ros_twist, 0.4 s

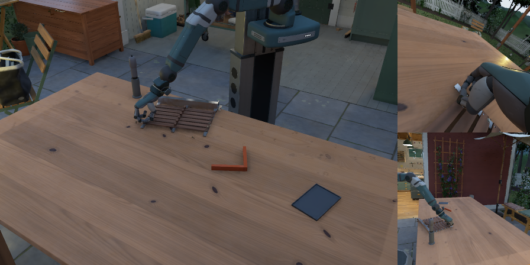R 138 -713 16, 28 -10 -96, -29 -96 2, 0, tips 17 40 106, 19 52 108, 6 43 71. Base. Camera 1489 -1066 880, -76 34 -55, 42 91 -1

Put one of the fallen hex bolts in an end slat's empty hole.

twist: {linear: {x: -0.013, y: 0.002, z: 0.007}, angular: {x: 0.00, y: 0.00, z: -0.01}}
gripper: {position: 0.000}
thumb: {thumb_x: 0.000, thumb_y: 0.000, thumb_z: 0.000}
index: {index_x: 0.000, index_y: 0.000, index_z: 0.000}
middle: {middle_x: 0.000, middle_y: 0.000, middle_z: 0.000}
cmd_vel: {linear: {x: 0.000, y: 0.000}, angular: {z: 0.000}}
